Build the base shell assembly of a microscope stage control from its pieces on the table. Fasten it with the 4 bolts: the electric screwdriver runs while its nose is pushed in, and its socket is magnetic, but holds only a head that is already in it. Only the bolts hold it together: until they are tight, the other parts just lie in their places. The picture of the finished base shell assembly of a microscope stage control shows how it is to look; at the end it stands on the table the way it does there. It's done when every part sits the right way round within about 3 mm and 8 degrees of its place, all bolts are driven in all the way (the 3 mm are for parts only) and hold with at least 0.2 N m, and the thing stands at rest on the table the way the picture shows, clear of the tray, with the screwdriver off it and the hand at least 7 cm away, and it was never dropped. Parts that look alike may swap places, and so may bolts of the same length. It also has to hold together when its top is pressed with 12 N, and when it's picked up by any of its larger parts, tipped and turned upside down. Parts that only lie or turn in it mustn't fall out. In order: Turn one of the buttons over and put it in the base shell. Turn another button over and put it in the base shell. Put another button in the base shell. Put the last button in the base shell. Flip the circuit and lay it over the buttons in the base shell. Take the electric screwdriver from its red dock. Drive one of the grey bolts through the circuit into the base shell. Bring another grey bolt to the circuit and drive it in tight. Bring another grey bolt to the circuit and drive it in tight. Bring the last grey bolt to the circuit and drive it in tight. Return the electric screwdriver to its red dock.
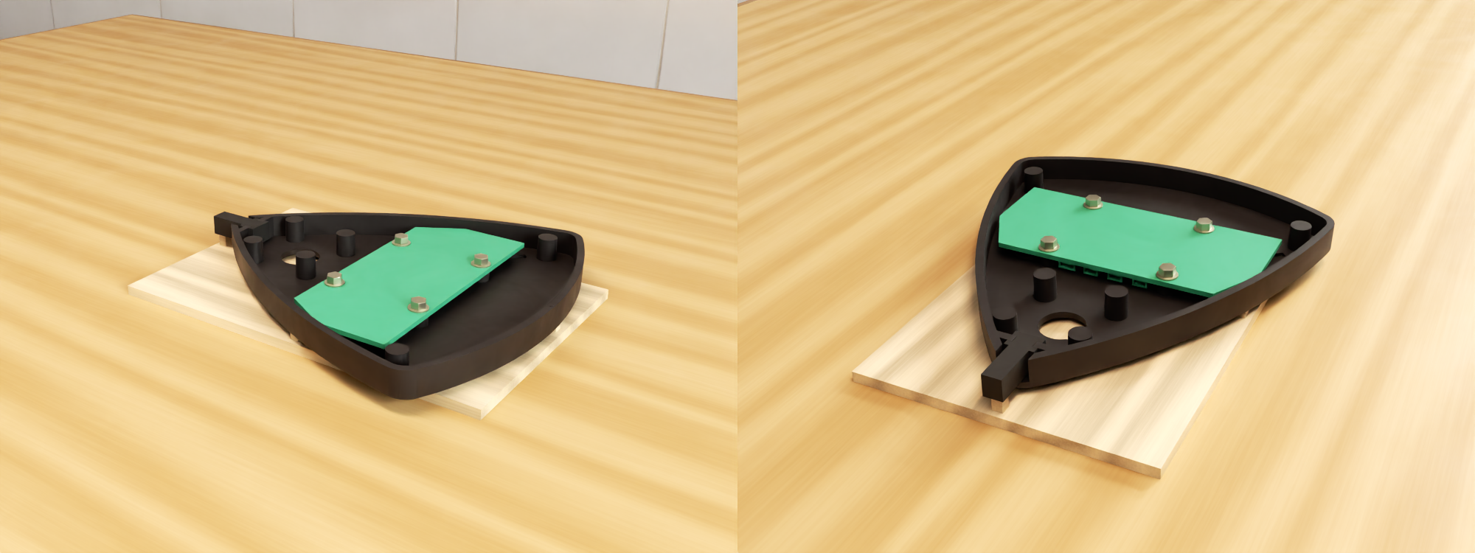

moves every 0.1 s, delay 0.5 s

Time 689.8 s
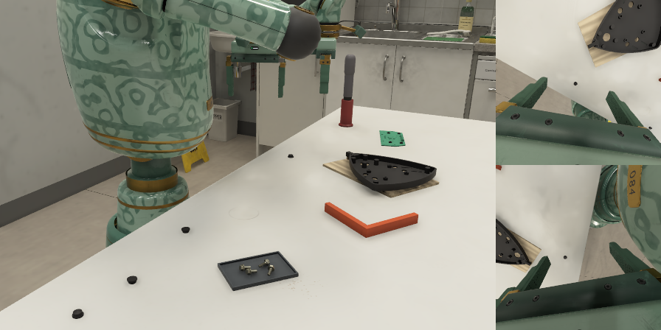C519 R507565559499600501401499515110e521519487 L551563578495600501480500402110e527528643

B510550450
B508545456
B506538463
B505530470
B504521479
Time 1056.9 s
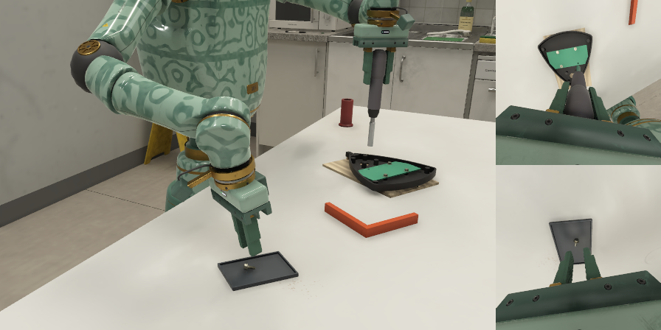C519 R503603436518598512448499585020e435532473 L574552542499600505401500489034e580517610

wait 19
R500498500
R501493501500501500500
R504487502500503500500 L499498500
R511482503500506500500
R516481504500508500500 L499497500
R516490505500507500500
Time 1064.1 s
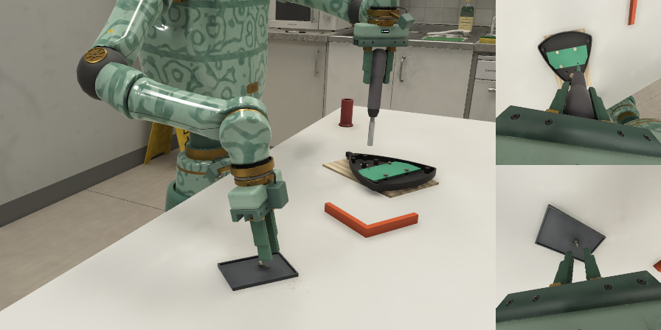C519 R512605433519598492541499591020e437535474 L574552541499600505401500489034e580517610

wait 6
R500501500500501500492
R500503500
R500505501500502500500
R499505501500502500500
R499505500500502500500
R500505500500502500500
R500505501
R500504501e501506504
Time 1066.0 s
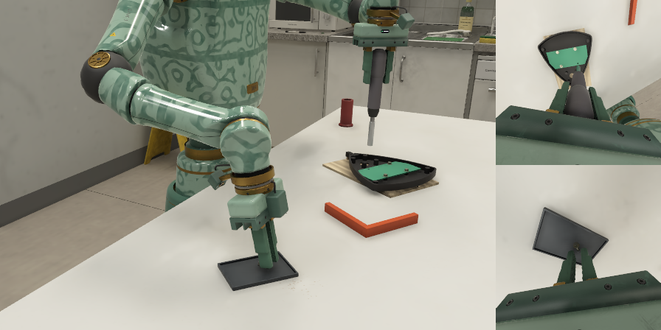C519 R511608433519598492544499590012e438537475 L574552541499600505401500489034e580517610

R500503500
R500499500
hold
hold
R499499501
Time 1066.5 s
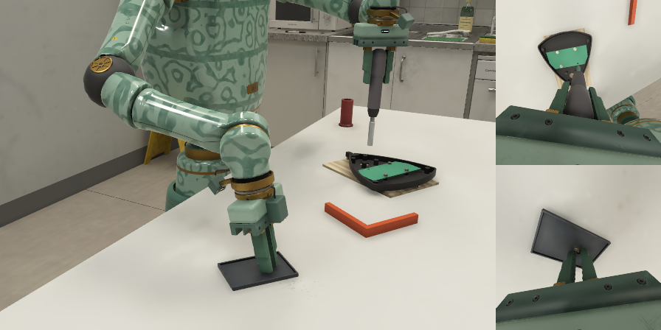C519 R511610433519598492544499590012e439539476 L574552541499600505401500489034e580517610

hold
hold
R500500500500500500488
hold
hold
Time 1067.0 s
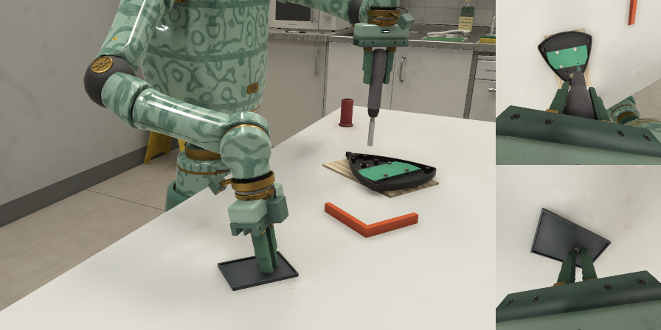C519 R512610433519598492544499590012e439539476 L574552541499600505401500489034e580517610

hold
hold
hold
hold
hold
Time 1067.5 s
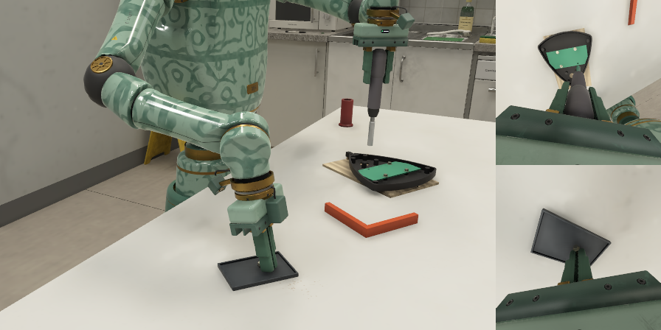C519 R511610433519598492544499590004e439539476 L574552541499600505401500489034e580517610

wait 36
R500498501
R499494501
R500488502500501499500
R502481505501503498500
R506477512504506497500
R513481523508512494500
R519488534511518492500
R523493541514522490500
R526495546516524490500
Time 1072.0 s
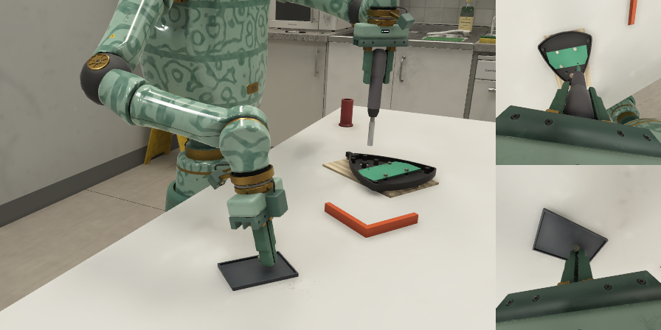C519 R512606434520598491546498589004e437537475 L574552541499600505401500489034e580517610

R527496548518525490500
R527496548519525491500e501518514
R527497548520524491500
R527497547521523492500
R527497547522522493500
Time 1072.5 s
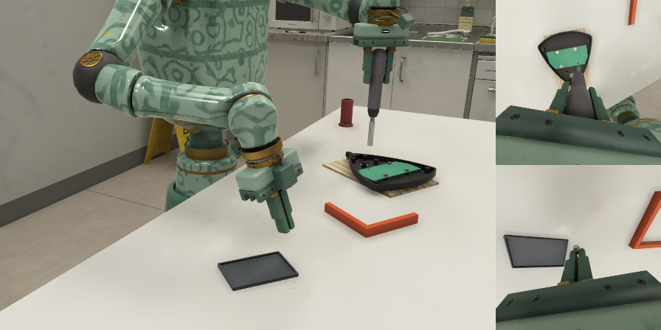C519 R522599451533594503571473565004e434538477 L574552541499600505401500489034e580517610

R527498547522522495500e509523522
R527499548523521496500
R527498548524520496500
R527498547525520497500
R526499547526519497500
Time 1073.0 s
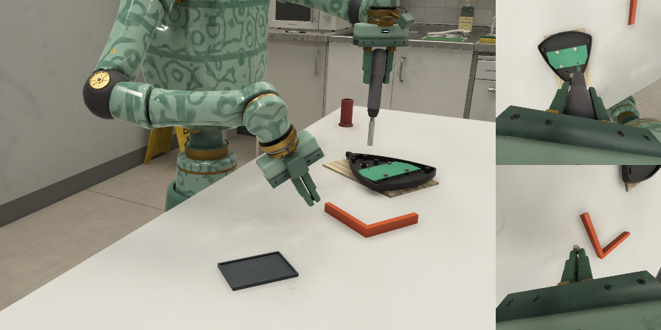C519 R537598477551584518583446513004e437548485 L574552541499600505401500489034e580517609

R525501547526517498500e513522536
R525502547527516499500
R525501546527515500500
R524500544527514501500
R524500542526513501500
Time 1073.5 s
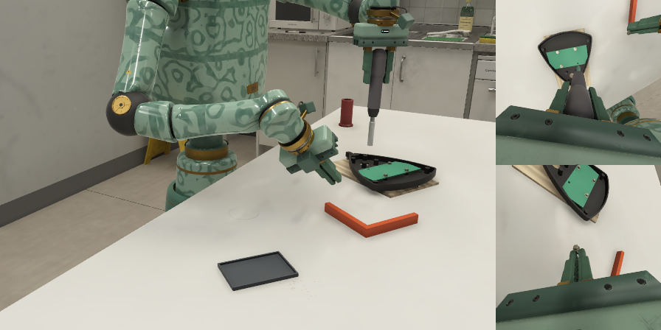C519 R551598503566569531574449456004e443561500 L574552541499600505401500489034e580517609

R524501538522510501500
R523504531516507501500e519505528
R520506523509504501500
R514506514
R508504507
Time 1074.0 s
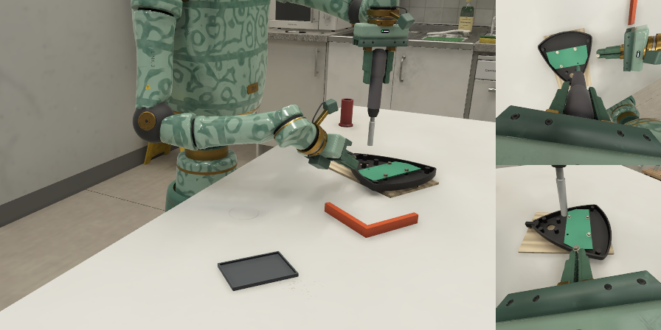C519 R565599528576550542556483419004e452569519 L574552541499600505401500489034e581517609

R503502502500500500500
hold
hold
hold
hold
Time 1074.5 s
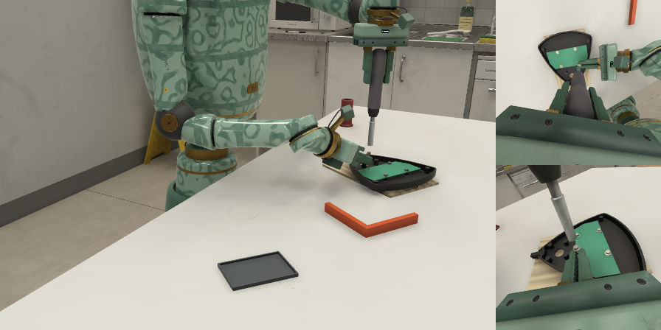C519 R575602540578544545551497414004e460570528 L574552541499600505401500489034e580517609

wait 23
L500501500
L500504500
L500507500
L501507500
R499498500 L500505500
L499502500
hold
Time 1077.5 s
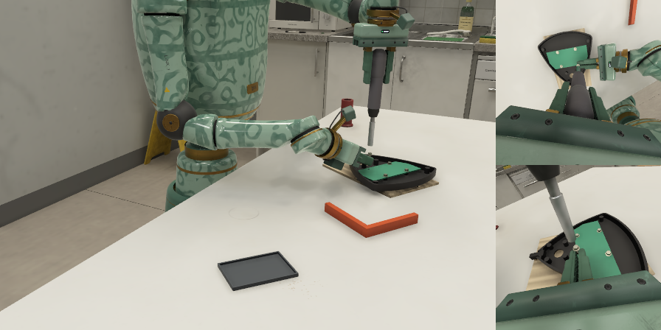C519 R575602540578544545551498414004e460570528 L574552541499600505401500489034e580517609

hold
hold
hold
L500499501
L500500501
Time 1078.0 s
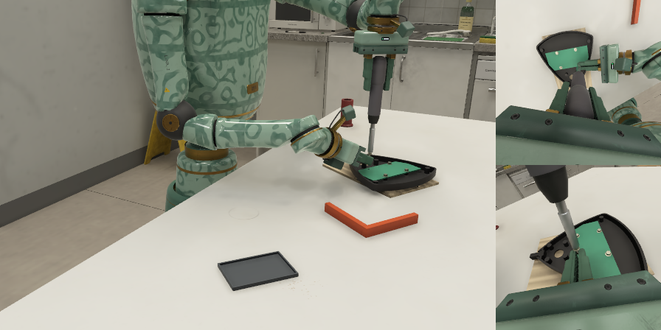C519 R575602540578544545551498414004e460570528 L575556541499600505401500489034e579520610

L500501501
L499501500
L499501500500498500500
L499501501500489500500
L500501501500480500500
L500501501500476500500e502498501
L500500500500475500500
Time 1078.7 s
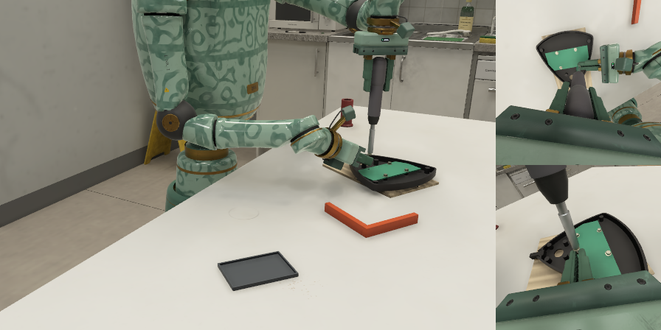C519 R575602540578544545551498414004e460570528 L575556541499600505401500489034e579520610

L500499500500475500500
L500499500500475499500
L500499501500475499500
L500499501500475499500
L500499500500475499500e501496501
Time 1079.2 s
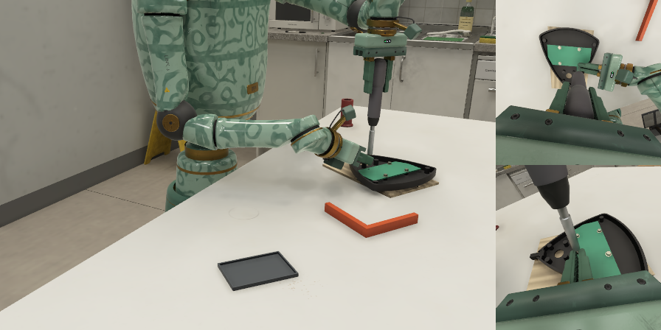C519 R575602540578544545551498414004e460571528 L574557541497600504410499456034e580519611

L500499500500475499500
L500499500500475499500
L500499501500477499500
L500500501500486499500
L500500500500495499500
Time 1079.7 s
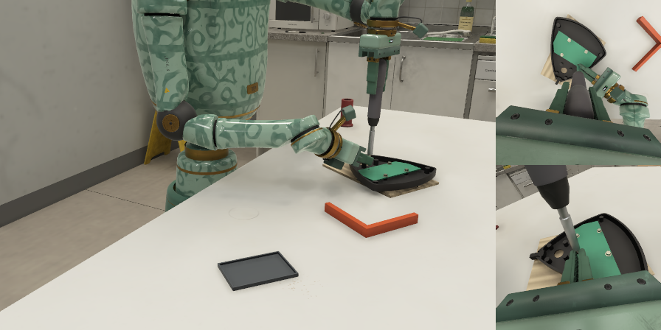C519 R575602540578544545551498414004e460571528 L574557541495600503441499419034e582515612

hold
hold
hold
hold
hold
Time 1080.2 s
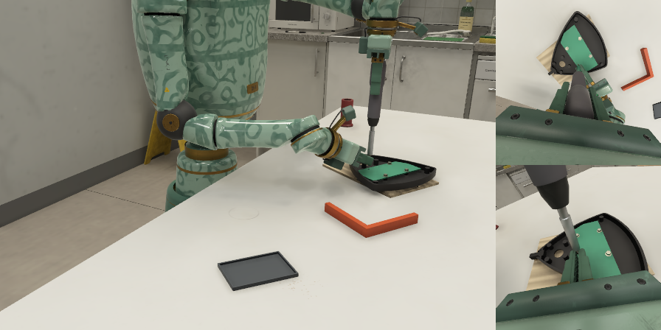C519 R575602540578544545551498414004e460570528 L573557541494600501469500405034e583513612

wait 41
R500499500500500499515
R500499500500500499509
R499500500
hold
hold
R498499500
R496498499
